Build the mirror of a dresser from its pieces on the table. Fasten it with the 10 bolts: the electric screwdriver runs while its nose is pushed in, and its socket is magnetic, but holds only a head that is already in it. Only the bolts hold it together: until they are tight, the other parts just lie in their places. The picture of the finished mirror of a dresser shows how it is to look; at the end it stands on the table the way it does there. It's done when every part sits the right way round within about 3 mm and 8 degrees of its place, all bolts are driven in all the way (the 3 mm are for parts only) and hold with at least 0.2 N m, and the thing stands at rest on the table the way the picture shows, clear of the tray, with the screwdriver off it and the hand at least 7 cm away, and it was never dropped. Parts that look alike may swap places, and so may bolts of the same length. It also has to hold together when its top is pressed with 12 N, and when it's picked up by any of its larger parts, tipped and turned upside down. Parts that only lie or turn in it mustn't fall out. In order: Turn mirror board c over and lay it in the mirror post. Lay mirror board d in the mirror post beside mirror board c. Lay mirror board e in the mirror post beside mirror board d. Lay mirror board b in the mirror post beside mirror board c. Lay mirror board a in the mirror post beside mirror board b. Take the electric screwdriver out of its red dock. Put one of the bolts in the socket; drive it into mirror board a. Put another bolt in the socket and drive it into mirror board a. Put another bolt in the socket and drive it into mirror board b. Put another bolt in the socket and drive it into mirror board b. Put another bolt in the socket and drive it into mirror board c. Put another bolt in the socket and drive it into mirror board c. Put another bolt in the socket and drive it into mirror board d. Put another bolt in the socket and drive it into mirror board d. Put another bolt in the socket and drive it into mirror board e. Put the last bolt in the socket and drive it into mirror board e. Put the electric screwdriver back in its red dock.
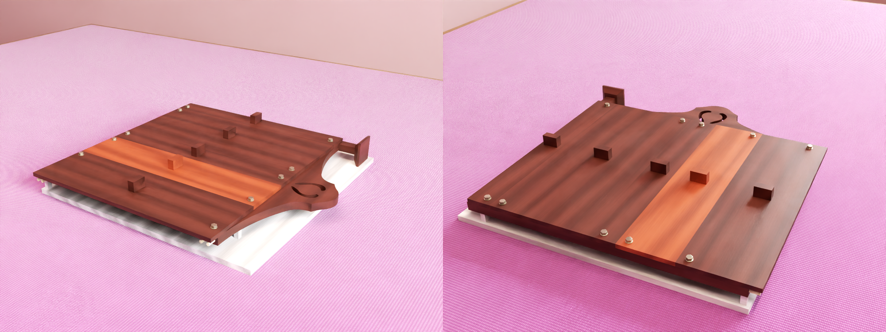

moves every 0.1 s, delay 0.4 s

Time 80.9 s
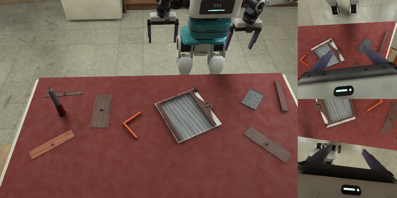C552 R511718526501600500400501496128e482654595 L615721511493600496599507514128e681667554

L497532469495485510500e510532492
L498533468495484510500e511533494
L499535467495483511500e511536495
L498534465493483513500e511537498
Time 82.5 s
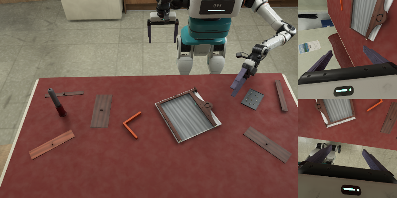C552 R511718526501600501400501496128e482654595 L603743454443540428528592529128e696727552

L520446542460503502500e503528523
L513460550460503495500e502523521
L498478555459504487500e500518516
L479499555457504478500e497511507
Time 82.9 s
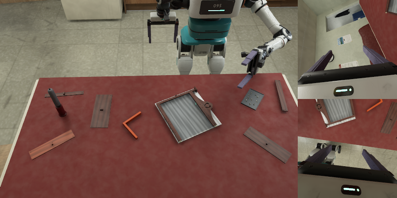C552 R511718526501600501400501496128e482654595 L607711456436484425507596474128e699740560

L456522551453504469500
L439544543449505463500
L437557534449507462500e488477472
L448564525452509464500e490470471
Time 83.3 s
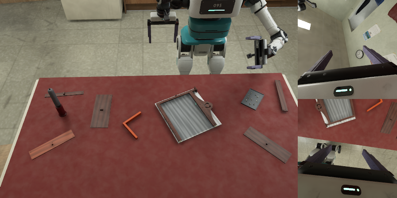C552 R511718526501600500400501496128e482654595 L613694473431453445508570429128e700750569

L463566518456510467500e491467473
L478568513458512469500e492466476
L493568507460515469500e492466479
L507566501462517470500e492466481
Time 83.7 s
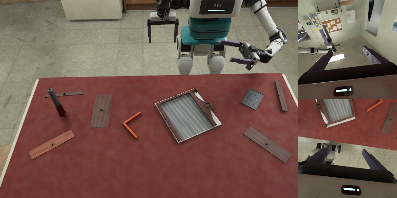C552 R511718526501600501400501496128e482654595 L592707493407467483519498402128e696747563

L520562496465518471500e492465484
L532556490469519472500e493466487
L541548486472519473500e493467489
L549540482475519473500
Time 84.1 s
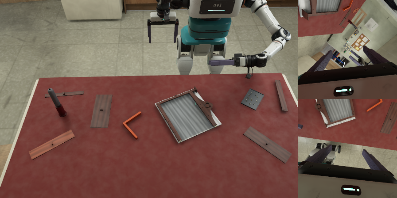C552 R511718526501600501400501496128e482654595 L578740501402520509480430432128e692733553

L554530479479519474500e493470494
Re500499500 L557522479483518475500
L558513478485516477500
L556506480488515479500e495476498
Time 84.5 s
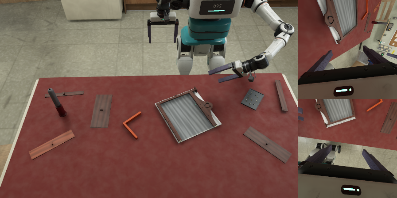C552 R511718526501600501400501496128e482655595 L588763499421559514439424476128e689719547

Re499501500 L554501482491513480500
L549495482492511481500e495480499
L545494486494509483500
L539490488496508486500
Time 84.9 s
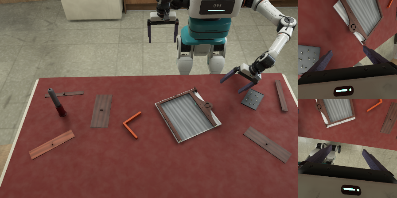C552 R511718526501600500400501496128e482654595 L613775490453588510414452517128e687707544

L533492491497506489500e496488500
L525492492498505491500
L518493495499503493500
L511495497499502496500
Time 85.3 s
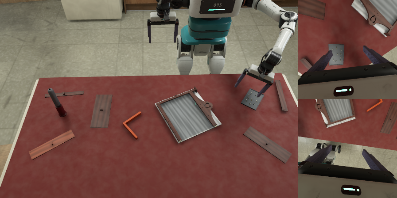C552 R511718526501600500400501496128e481653595 L638774481485599502410485541128e685699544

hold
hold
hold
L500500500
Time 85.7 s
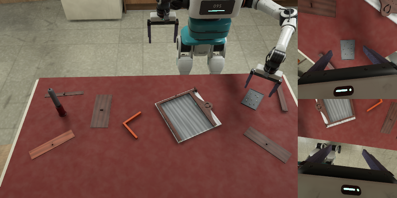C552 R511718526501600500400501496128e482654595 L650771478499600500412499548128e684695544

L500500500
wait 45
R502500499 L502500501500499500500 B500500507
R507500495500498500500 L510500504500498500500 B500500521
R515500488500496500500 L522500508500496500500 B500500537
R522499484500494500500 L531501512500494500500 B500500551
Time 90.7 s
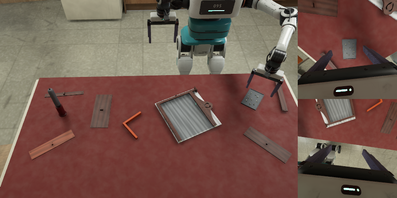C552 R511718526501600501400501496128e482654595 L652770478500600500413500549128e684694545

R524500485500494500500 L531500515500494500500 B500500561
R521500489500495500500 L524500515500495500500 B500500566
R514500493499497500500 L515500511500497500500 B500500565
L506499505 B500500560
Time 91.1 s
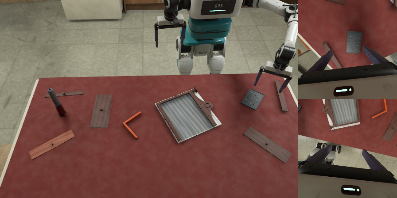C552 R524718516501600501401501484128e486653585 L669770486501600500407501537128e693694552

R497500501 L497499498 B500500552
R488500503500502500500 L489500490501502500500 B500500539
R480500505500505500500 L482500483501505500500 B500500522
R473500507500506499500 L475500477500506500500
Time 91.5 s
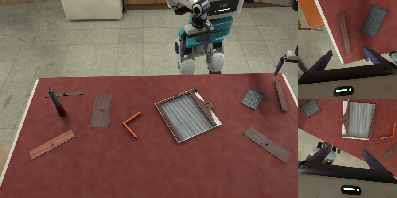C552 R556718501500600501409501459128e504651559 L704771510501600499401501512128e714693581

R472500507500506499500 L475500476500506500500
R479500506500505500500 L481500482500505499500e482499481
R490500504 L491500490
R497500502 L498500497
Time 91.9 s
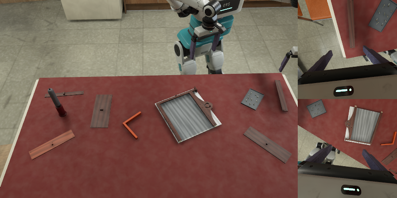C552 R564718499500600501412500453128e510652550 L712770517500600500400500506128e716694591

R499500500
hold
L499499499
hold
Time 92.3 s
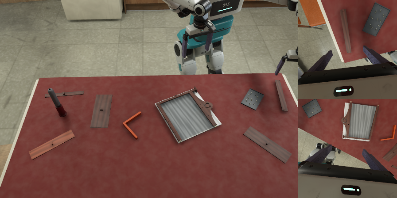C552 R555718502501600501409501459128e502654555 L703770509501600500401501513128e708694583

hold
hold
hold
hold
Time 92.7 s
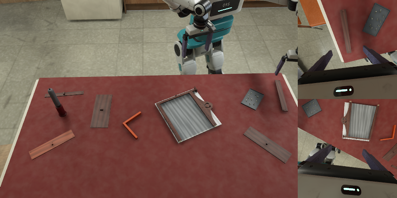C552 R555718502501600501409501459128e502654554 L703770509501600500401501512128e708694583

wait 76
L500501500500500500490
L500506500
L500512501500500500470
L500518501
L500523501500500500460
L500526501500500500470
L500527501500500500469
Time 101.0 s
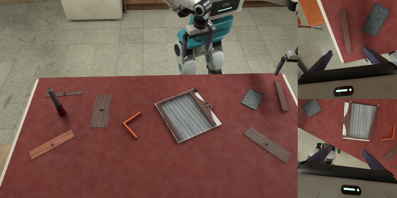C552 R555718502501600501409501459128e502654554 L703772509501600500401501512128e708694583

L500526501
L500524501500500500491
L500519501
L501512500
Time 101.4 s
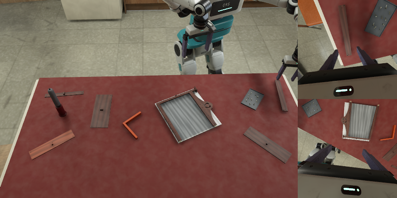C552 R555718502501600501409501459128e502654554 L703782510501600500401501512067e709699583

L501506501
hold
L500500500
hold
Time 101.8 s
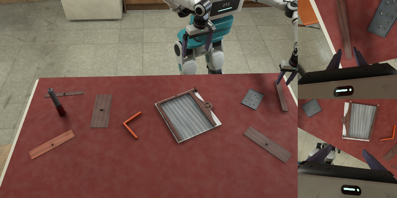C552 R555718502501600501409501459128e502654554 L703792510501600500401501512049e708704582

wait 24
L500500500500500500503
L500505500
L499510499500500500496
L499514499
L500514499
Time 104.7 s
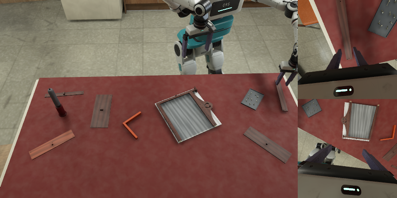C552 R555718502501600501409501459128e502654554 L703793510501600500401501512049e708705582

L500512500
L499511500
L500510500
L500508499
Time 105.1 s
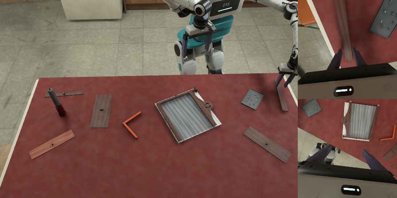C552 R555718502501600501409501459128e502654554 L703797510501600500401501512045e707707581

L500505500
L500502500
hold
L500500500500500500460
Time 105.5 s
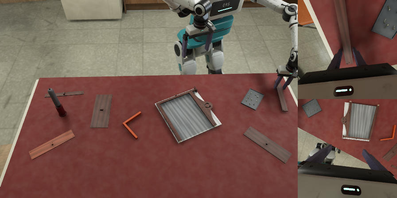C552 R555718502501600501409501459128e502654554 L703802510501600500401501512045e706710580

L500500500500500500460
L500500500500500500460
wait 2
L500500500500500500490
L500500500500500500490
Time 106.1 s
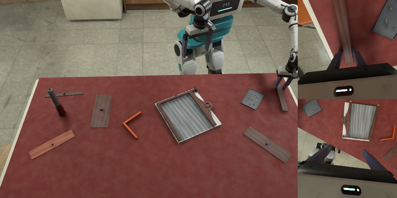C552 R555718502501600501409501459128e502654554 L703803510501600500401501512045e706711580

L500500500500500500490
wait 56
R499500500500501500500
R498500500500503499500
R497500500501506498500
R495500499501509498500
R493500499501511497500
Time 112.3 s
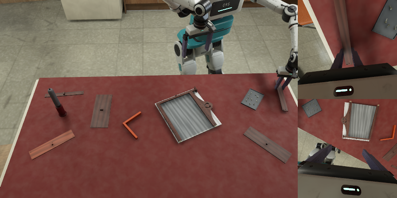C552 R555718502501600501409501459128e502654554 L703803510501600500401501512031e706711580

R492501500502514496500
R491501500502517496500
R490501499503519496500
R490501499504521495500
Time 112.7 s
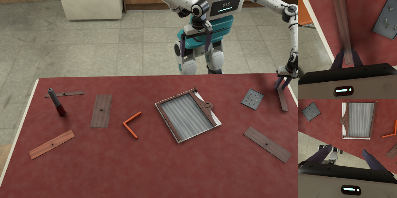C552 R553718501503600502405504469128e500655555 L703803510501600500401501512031e706711580

R489502499504523494500
R488503500505525494500
R488504500507527493500e488508509
R488505500508529492500
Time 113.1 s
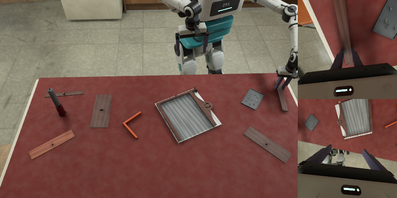C552 R549718501510599503401510492128e496658557 L703803510501600500401501512031e706711580

R489506500510531492500
R490507500512532491500
R490508500513533491500
R492508501515533491500e485519506
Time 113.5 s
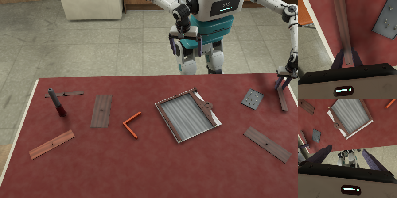C552 R543720501524597506409520537128e490662561 L703803510501600500401501512031e706711580

R494509500518533490500
R495511500520533490500e487522503
R498512500522533490500e487524503
R500513500524533490500e489525502
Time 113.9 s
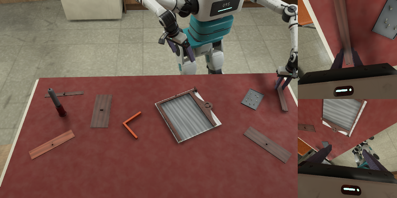C552 R539723502540591508442519579128e484668564 L703803510501600500401501512031e706711580

R503514500527532490500e491525500
R506514499529530490500e492526498
R508513499531529491500e494526496
R511513499533527491500e495527495
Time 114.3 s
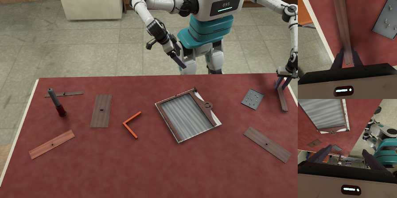C552 R537728502559580510490494599128e478678566 L703803510501600500401501512031e706711580

R514514499535525491500e497527493
R517514498537523492500e499526491
R519513498538520494500
R522511498538518495500
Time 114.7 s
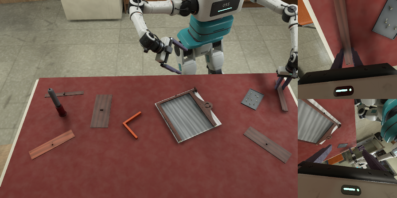C552 R540734502575565513530449581128e474689565 L703803510501600500401501512031e706711580

R524511498539516496500
R525510499540513497500
R527509499540511498500e508522485
R528508499540510500500e510516484
